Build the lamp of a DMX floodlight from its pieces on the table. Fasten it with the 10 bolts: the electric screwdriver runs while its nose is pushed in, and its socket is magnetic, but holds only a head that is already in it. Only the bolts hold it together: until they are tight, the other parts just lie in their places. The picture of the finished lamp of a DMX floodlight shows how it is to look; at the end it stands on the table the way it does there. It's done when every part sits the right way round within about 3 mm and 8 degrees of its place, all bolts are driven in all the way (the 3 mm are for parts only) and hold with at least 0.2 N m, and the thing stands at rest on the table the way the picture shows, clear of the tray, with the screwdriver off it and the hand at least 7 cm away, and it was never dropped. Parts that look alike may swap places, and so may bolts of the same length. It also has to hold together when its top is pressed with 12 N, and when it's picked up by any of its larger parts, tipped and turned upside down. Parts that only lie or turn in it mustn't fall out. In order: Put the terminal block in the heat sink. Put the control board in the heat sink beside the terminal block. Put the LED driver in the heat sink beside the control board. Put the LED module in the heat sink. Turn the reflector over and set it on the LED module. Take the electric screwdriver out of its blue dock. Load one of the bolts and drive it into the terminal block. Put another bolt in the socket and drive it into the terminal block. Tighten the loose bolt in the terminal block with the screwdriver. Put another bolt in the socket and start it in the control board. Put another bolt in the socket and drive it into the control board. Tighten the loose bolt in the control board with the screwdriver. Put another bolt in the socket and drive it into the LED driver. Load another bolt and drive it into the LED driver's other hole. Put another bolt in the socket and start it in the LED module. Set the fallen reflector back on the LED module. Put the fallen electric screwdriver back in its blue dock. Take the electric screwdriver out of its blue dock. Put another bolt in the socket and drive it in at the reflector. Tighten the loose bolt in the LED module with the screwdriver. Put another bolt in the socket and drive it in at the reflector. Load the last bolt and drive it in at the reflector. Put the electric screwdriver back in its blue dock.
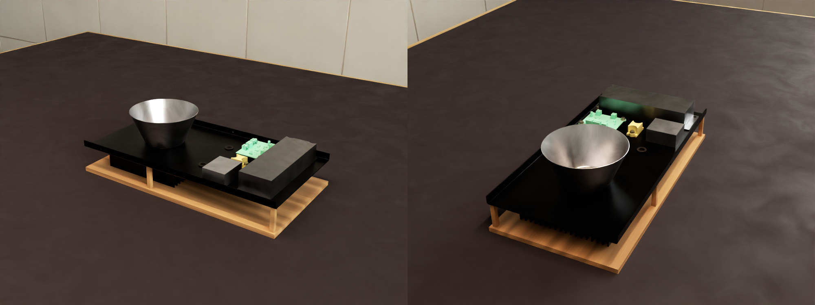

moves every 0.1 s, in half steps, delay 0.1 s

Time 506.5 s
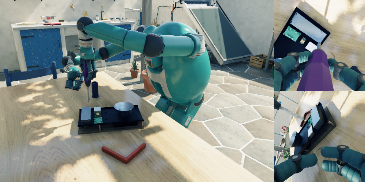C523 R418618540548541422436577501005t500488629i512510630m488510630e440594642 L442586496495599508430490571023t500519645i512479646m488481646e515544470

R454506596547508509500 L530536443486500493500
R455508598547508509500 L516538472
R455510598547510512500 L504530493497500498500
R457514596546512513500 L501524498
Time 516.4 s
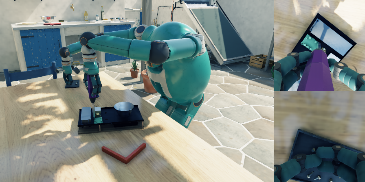C523 R380644613500600508439494579000t500494629i512504630m488504630e436571657 L449601483501600498430502571023t500519645i512479646m488481646e520549465

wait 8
L500500500
hold
hold
hold
hold
hold
L500502500
L500504500
L500508500
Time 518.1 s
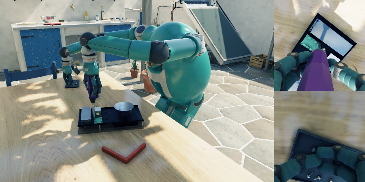C523 R380644613500600508439494579000t500494629i512504630m488504630e436571657 L449601483500600498430502571022t500519645i512479646m488481646e520550465

L500512500
hold
L500508500
hold
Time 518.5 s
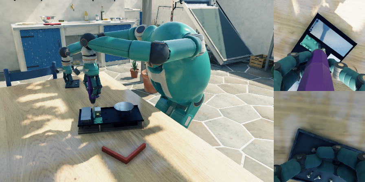C523 R380644613500600508439494579000t500494629i512504630m488504630e436571657 L449602483500600498430502571022t500519645i512479646m488481646e520550465

Lm500512496
hold
hold
hold
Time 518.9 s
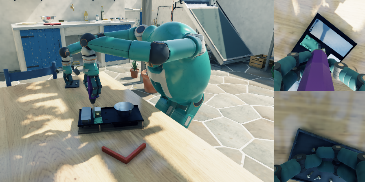C523 R380644613500600508439494579000t500494629i512504630m488504630e436571657 L449602483500600497430502571022t500519645i512479646m488481646e520550465

hold
hold
hold
hold
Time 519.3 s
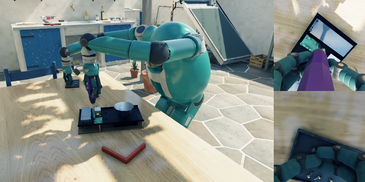C523 R380644613500600508439494579000t500494629i512504630m488504630e436571657 L449602483500600497430502571022t500519645i512479646m488481646e520550465

L500500500
L500496500
hold
Lt500484494
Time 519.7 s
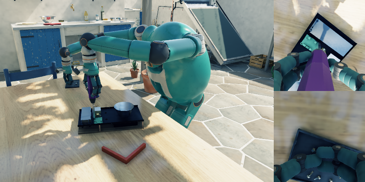C523 R380644613500600508439494579000t500494629i512504630m488504630e436571657 L449602483501600498430502571022t500519645i512479646m488481646e520550465

Lm500511496
hold
hold
hold
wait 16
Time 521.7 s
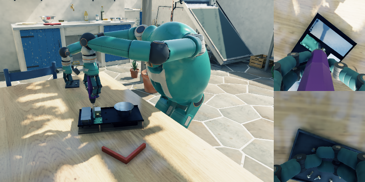C523 R380644613500600508439494579000t500494629i512504630m488504630e436571657 L449602483501600498430502571022t500519645i512479646m488481646e520550465

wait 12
Lm500511497
hold
hold
hold
Lt500485494
hold
hold
hold
hold
R500496500 L500498500
R502484501 L502488501
R504468493496498499500 L502470501501500503500
R513454477487496494500 L500444500506500506500
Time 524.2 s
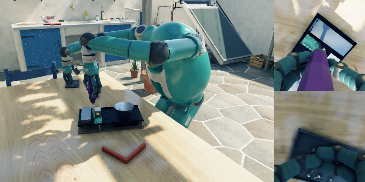C523 R380643613500600508439494579000t500494629i512504630m488504630e436570657 L449601483501600498430502571022t500519645i512479646m488481646e520550465

R523448458477492487500e498478503 L498430503509500508500
R532452437469490482500 L493424514512500510500
R540460424461486479500 L485432533512500510500
R544466419457486479500 L477454557512500510500m500510496
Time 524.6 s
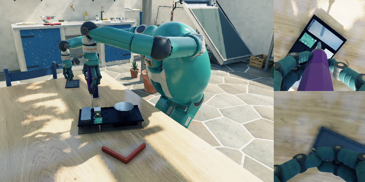C523 R385632604508599493435511575000t500494629i512504630m488504630e436567658 L448588484495600503430494571023t500519645i512479646m488481646e522544464

R541466419458486480500 L471472574511500512500i500513496
R540468416457486482500 L467480579511500512500
R542474413454488482500 L469480577512500510500
R544482414454488482500 L470482576511500509500i500514495m500511496
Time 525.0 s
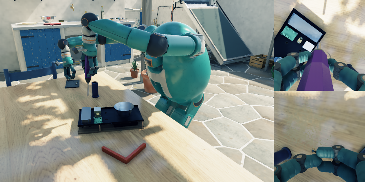C523 R393625588523592468432539562000t500494629i512504630m488504630e436570657 L443581496488599511431484570023t500519645i512479646m488480646e518543468

R547488414453488484500 L472484568509500508500
R546492415454490487500e506544483 L480490549507500507500
R544496414454490487500 L489494528
R544498411452492485500 L495496511503500502500
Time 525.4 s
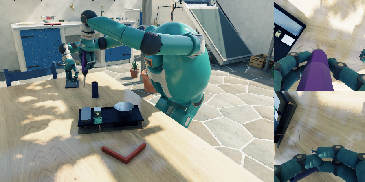C523 R405621567539570440434566535000t500495629i512504630m488504630e437579653 L436578513481596518433473569023t500519645i512479646m488480646e513543473

R546502411452492485500
R546502411453494488500
R544502411452496490500
R546504411452496490500
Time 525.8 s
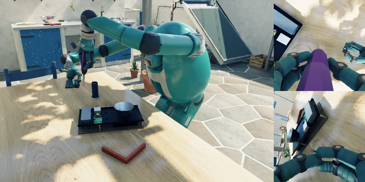C523 R414620550548545425439579509000t500495629i512504630m488504630e440593645 L435578514480596520433472568023t500519645i512479646m488480646e512543473

R544506414453498491500e528562439
R541506419458500492500
R536506430465500491500
R527500451474500495500
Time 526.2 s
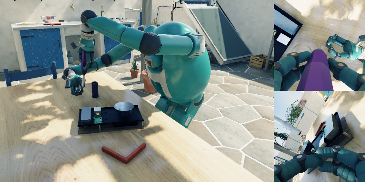C523 R423620531552513416446581479000t500495629i512504630m488504630e446606632 L435578514480596520433472568023t500519645i512479646m488480646e512543473

R516500472485502497500
R505502489
hold
hold
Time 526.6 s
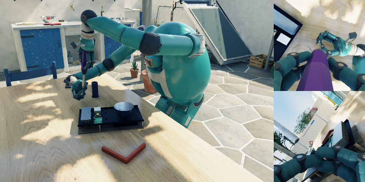C523 R428620522552497415449579466000t500495629i512504630m488504630e450611625 L435578514480596520433472568023t500519645i512479646m488480646e512543473

hold
hold
hold
hold
hold
hold
hold
hold
hold
hold
hold
hold
Rm500498499
hold
Rt500502499
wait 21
L502498501500496500500
L501500503501492498500
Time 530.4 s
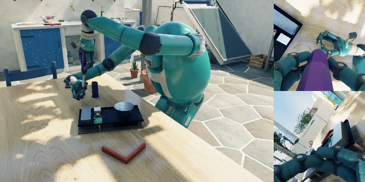C523 R428620522552498414449579467000t500495629i512504630m488504630e450611625 L435578514480596520433472568023t500519645i512479646m488480646e512543473

L498504503503484495500
L497508505506474494500
L498506506506474494500
L501504503503480495500
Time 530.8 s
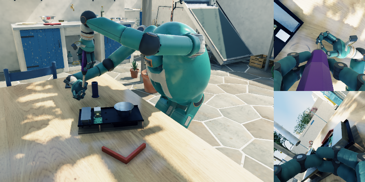C523 R428620522552498414449579467000t500495629i512504630m488504630e450611625 L435579515480596520424472559023t500519645i512479646m488480646e512543474

L499502502502490497500
L500500500501496498500
hold
hold
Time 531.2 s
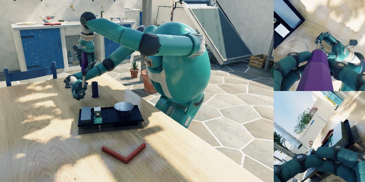C523 R428620522552498414449579467000t500495629i512504630m488504630e450611625 L435580515481596520418473551023t500519645i512479646m488480646e512544474

hold
hold
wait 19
Lm500511497
hold
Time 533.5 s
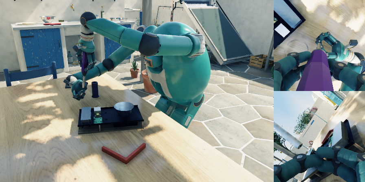C523 R428620522552498414449579467000t500495629i512504630m488504630e450611625 L435580515481596520418473551023t500519645i512479646m488480646e512544474

hold
hold
hold
hold
hold
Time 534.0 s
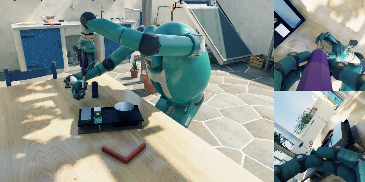C523 R428620522552498414449579467000t500495629i512504630m488504630e450611625 L435580515481596520418473551023t500519645i512479646m488480646e512544474

Lt500486494m500510496
L500500500
L495506497t500486495
L493514496m500511497
L493518496i500515495
L497516498t500485494
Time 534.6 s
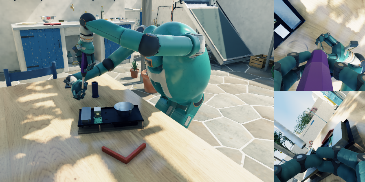C523 R428620522552498414449579467000t500495629i512504630m488504630e450611625 L434581515481596520418473551023t500519645i512479646m488480646e511545474

R500498500 L498508499i500514495m500511496
L500502500t500486494
L500500500m500510496
Ri500498499 L499502502t500486495
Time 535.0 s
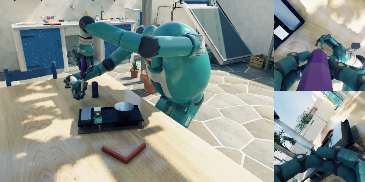C523 R428620522552498414449579467000t500495628i512504630m488504630e450611625 L433584514481596520418473551023t500519645i512479646m488481646e511546474

hold
hold
hold
R502500501502500501500 L499498502
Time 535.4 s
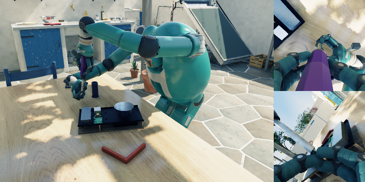C523 R428620522552498414449579467000t500495629i512504630m488504630e450610625 L433584515481596520418473551023t500519645i512479646m488480646e511546474

R502500501507500504500
R501498503512500510500 L499500502
R498498503519500515500
R498498503523500515500 L502500501
